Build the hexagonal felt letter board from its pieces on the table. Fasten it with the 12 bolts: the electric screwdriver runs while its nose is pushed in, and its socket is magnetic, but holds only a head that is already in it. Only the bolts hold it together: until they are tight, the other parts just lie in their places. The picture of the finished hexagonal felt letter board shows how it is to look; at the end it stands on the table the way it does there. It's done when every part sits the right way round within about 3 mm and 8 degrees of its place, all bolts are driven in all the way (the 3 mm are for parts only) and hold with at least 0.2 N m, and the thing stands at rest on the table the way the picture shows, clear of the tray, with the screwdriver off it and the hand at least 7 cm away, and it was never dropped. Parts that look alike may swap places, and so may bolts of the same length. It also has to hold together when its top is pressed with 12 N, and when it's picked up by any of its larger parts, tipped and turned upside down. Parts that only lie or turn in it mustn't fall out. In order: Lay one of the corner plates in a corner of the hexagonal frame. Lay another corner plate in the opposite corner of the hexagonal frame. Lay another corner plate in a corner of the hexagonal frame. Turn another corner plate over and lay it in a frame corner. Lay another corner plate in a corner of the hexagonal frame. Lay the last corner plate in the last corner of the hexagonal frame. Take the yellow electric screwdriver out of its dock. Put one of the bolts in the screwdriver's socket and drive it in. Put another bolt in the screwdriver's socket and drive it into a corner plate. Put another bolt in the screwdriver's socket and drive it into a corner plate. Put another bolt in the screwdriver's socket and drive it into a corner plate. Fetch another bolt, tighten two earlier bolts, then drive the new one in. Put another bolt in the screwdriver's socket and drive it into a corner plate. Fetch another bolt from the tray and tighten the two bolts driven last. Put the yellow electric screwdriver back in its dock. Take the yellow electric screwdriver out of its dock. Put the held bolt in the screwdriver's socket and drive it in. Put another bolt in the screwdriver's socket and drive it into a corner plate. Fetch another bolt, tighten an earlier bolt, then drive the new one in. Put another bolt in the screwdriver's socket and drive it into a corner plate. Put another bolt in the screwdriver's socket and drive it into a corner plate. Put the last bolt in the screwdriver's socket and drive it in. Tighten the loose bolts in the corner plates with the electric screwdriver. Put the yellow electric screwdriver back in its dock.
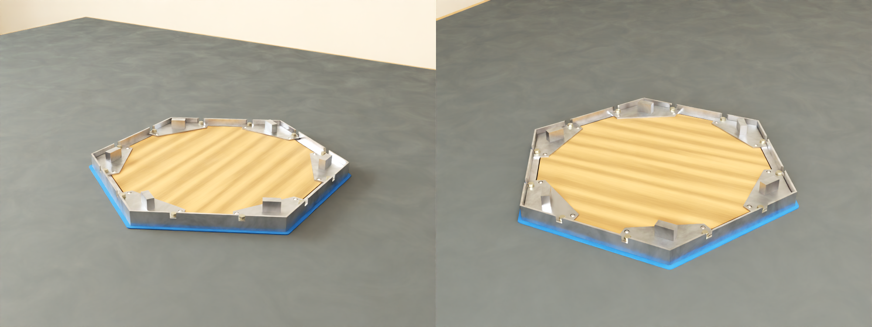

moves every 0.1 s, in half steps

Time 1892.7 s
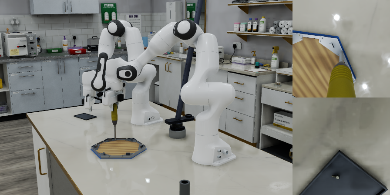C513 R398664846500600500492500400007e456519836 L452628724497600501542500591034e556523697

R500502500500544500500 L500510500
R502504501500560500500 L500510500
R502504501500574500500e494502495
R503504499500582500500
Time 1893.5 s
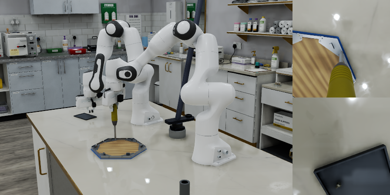C513 R398666846500600500406500466011e453519831 L452629725497600501542500591034e556524698

R502504501500568500500
R500504500500552500500
R500502500500534500500 L500506500
R500502500500518500500 L500508500
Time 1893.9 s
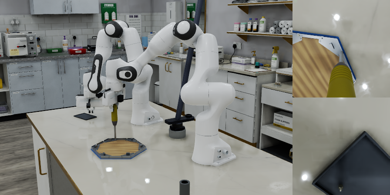C513 R399666847500600499400500502011e452520829 L452629725497600501542500591034e556524698

R500500500
hold
R500500500502500501500
R500500500
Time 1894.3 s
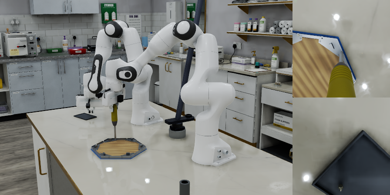C513 R399667846500600500400500504011e451520829 L452629724497600502542500591034e556524698

hold
hold
L502508501
hold
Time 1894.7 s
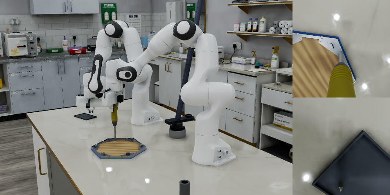C513 R398667846499600500400499503011e451520829 L452629725497600501542500591034e556524698

hold
hold
hold
hold
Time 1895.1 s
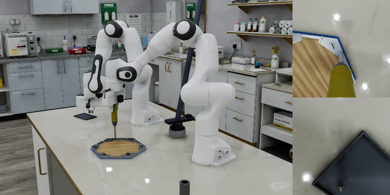C513 R398667846499600500400499503011e451520829 L452629725497600501542500591034e556524698

L502502501
L502498501
L502498501
L500500500
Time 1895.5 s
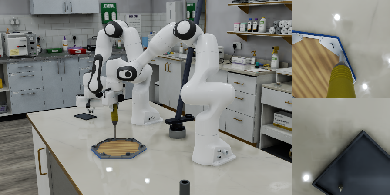C513 R398667846499600500400499503011e451520829 L452628725497600501542500591034e556524698

L500500500
hold
hold
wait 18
L500504500
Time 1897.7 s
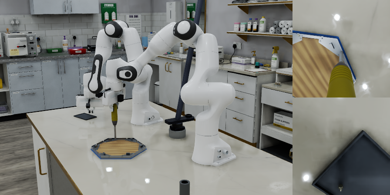C513 R398667846499600500400499503011e451520829 L452628725497600501542500591034e556524698

L501506498
L501510498
L500512500
L500504500
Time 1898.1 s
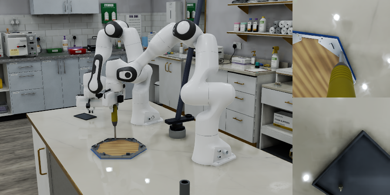C513 R399667846499600500400499503011e451520829 L452629724497600502542500591034e556524698

L502496501
L502496501
hold
L500500500
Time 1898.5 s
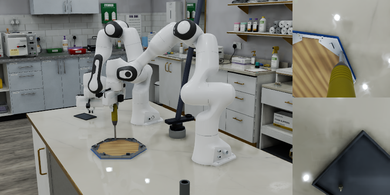C513 R398667846499600500400499503011e451520829 L452628725496600501542500591034e556524698

hold
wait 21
L500502500
L500510500
L500512500
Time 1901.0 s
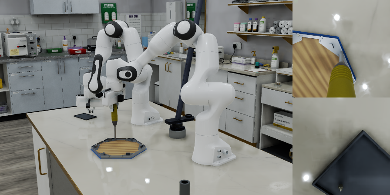C513 R399667846499600500400499503011e451520829 L452629725497600501542500591034e556524698

L500504500
L500496500
hold
L500500500
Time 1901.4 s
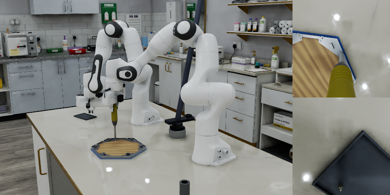C513 R399667846499600500400499503011e451520829 L452629725497600501542500591034e556524698

hold
L500500500
hold
hold
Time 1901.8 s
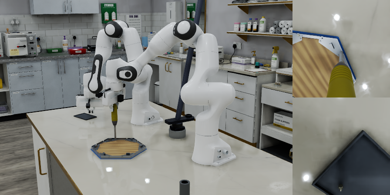C513 R399667846499600500400499503011e451520829 L452629724497600501542500591034e556524698

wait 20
L500506500
L500514500
L500508500
L502498501
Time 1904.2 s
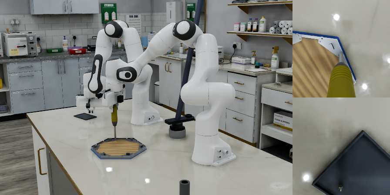C513 R399667846499600500400499503011e451520829 L452629724497600502542500591034e556524698

L502496501
hold
L500500500
hold
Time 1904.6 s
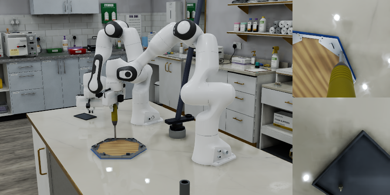C513 R399667846499600500400499503011e451520829 L452629725496600501542500591034e556524698

hold
hold
hold
hold
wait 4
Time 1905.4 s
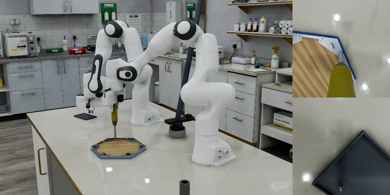C513 R399667846499600500400499503011e451520829 L452629725496600501542500591034e556524698

hold
hold
hold
hold
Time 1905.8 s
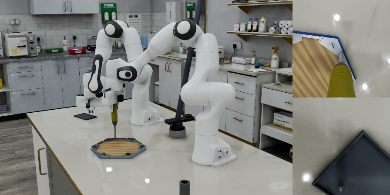C513 R399667846499600500400499503011e451520829 L452629725497600501542500591034e556524698

hold
hold
hold
hold
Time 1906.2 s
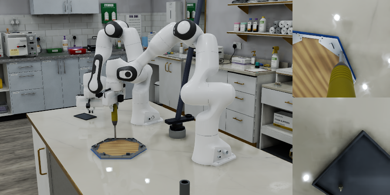C513 R399667846499600500400499503011e451520829 L452629725496600501542500591034e556524698

hold
hold
hold
hold
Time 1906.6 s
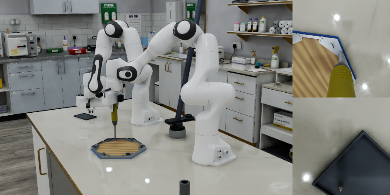C513 R399667846499600500400499503011e451520829 L452629725497600501542500591034e556524698

hold
L500504500
L500510500
L500510500
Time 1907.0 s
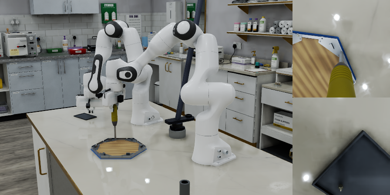C513 R399667846499600500400499503011e451520829 L452629725497600502542500591034e556524698

L500502500
L502496501
L502498501
L500500500
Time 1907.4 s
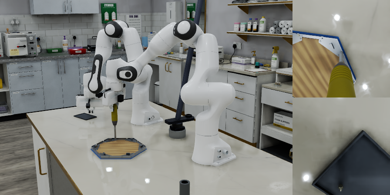C513 R398667846499600500400499503011e451520829 L452629725496600501542500591034e556524698

hold
hold
hold
hold
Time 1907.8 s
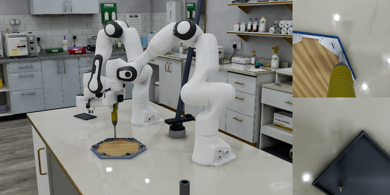C513 R398667846499600500400499503011e451520829 L452629725497600502542500591034e556524698

hold
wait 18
L500506500
L500512500
L500508500
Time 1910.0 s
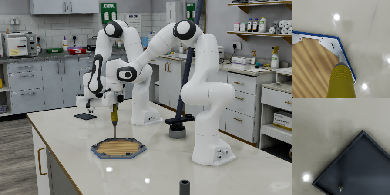C513 R399667846499600500400499503011e451520829 L452629724497600502542500591034e556524698

L502498501
L502496501
L502498501
hold
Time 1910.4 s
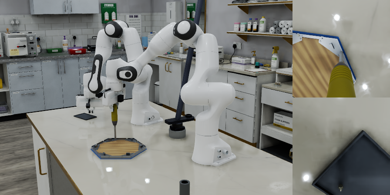C513 R399667846499600500400499503011e451520829 L452629724496600502542500591034e556524698

hold
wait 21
L500502500
L500508500
L500512500
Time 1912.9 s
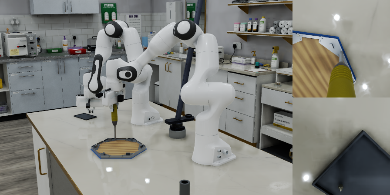C513 R398667846499600500400499503011e451520829 L452629725497600501542500591034e556524698

L502504501
L502496501
L502498501
L500500500
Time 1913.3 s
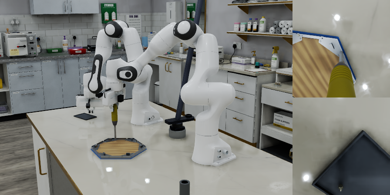C513 R398667846499600500400499503011e451520829 L452629725496600501542500591034e556524698

hold
hold
hold
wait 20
L500506500
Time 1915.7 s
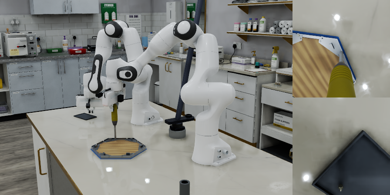C513 R399667846499600500400499503011e451520829 L452629725496600501542500591034e556524698

L500512500
L500508500
L500498500
L502496501
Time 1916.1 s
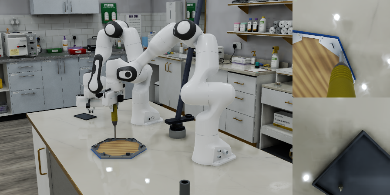C513 R399667846499600500400499503011e451520829 L452629725497600501541500591034e556524699

L503498499
L501498498
hold
hold
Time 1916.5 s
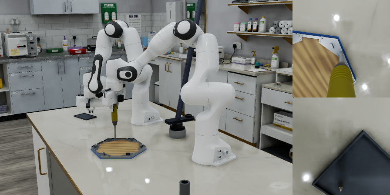C513 R398667846499600500400499503011e451520829 L452629724496600502542500591034e556524698

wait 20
L500502500
L500508500
L500512500
L500504500
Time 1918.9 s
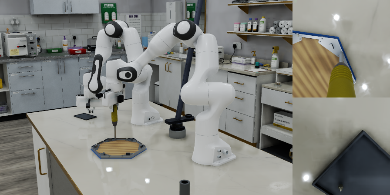C513 R399667846499600500400499503011e451520829 L452629724497600502541500591034e556524699

L500496500
L502496501
hold
L500498500
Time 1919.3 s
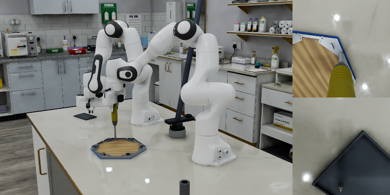C513 R398667846499600500400499503011e451520829 L452629725496600502542500591034e556524698

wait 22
L500500500
L500504500
L500508500
L500512500
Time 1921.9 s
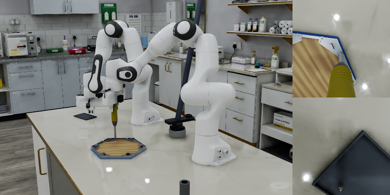C513 R399667846499600500400499503011e451520829 L452629724497600502542500591034e556524698

L500508500
L502500501
L502496501
L503498499
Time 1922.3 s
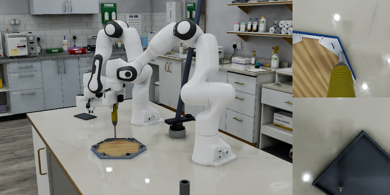C513 R398667846499600500400499503011e451520829 L452629725497600501542500591034e556524698

hold
L500500500
hold
hold
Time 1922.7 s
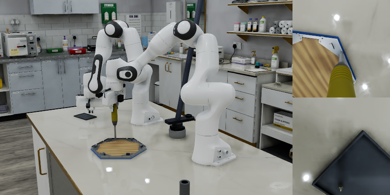C513 R399667846499600500400499503011e451520829 L452629725496600502542500591034e556524698

hold
hold
hold
hold
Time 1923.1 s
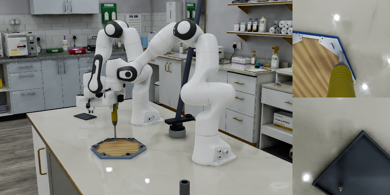C513 R399667846499600500400499503011e451520829 L452629724496600502542500591034e556524698

hold
hold
hold
hold
hold
hold
hold
hold
hold
hold
hold
hold
hold
hold
hold
hold
hold
hold
hold
hold
hold
hold
hold
hold
hold
hold
L500500500
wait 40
R500502500
R500506500 L500496500
R500510500498502499500 L500490500
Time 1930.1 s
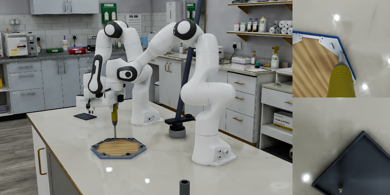C513 R399667846499600500400499503011e451520829 L452629724496600502542500591034e556524698

R502516501 L499482502e500492487
R502522501500502500500 L497474501
R501524498 L497474501
R498518499500502500500 L498476504
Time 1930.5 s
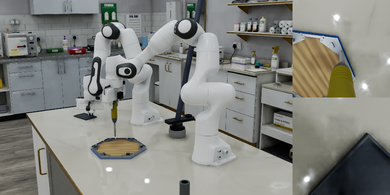C513 R399672846500600500400500505011e447523830 L451624725497600502542500591034e557522696

R500512500 L498480504
R500508500 L499486502
R500506500
R500504500
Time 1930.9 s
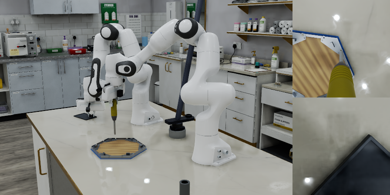C513 R399674846500600499400500506011e445524831 L451622725497600502542500591034e557521694

hold
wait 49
R500502500
hold
R500502500
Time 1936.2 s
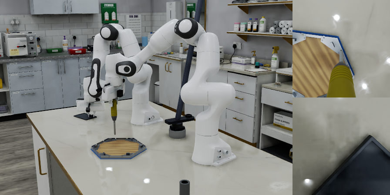C513 R399674846500600499400500506011e444524831 L451622725497600502542500591034e557521695

hold
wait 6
R500500500500502500496
hold
hold
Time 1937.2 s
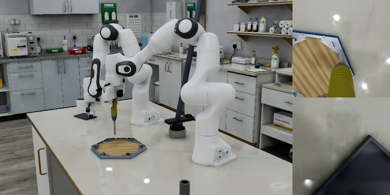C513 R399674846500600499400500506007e444524831 L451622725497600502542500591034e557521695

hold
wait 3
R500498500
R500494500
R500492500
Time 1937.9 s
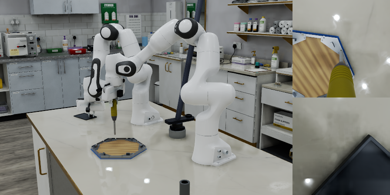C513 R399674846500600499400500506007e444524831 L451622725497600502542500591034e557521695

R500492500
R500492500e508496502
R500494500
hold
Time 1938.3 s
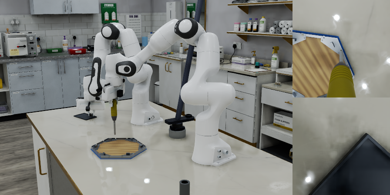C513 R399672846500600500400500506007e446523831 L451622725497600502542500591034e557521695

hold
hold
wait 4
R498500499500498500500
R494498495
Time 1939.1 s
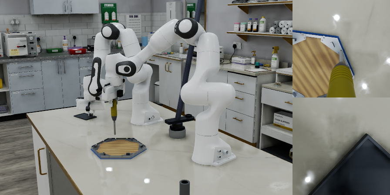C513 R398672846500600499400500506007e446523831 L451622725497600502542500591034e557521695

R488500492500496500500
R487502491
R491506491500496500500
R494508495
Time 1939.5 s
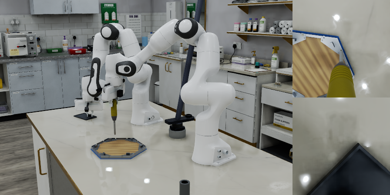C513 R396673844500600500400500503007e445524830 L451622725497600502542500591034e557521695

R498508499
R500506500
R500502500500500500504
hold
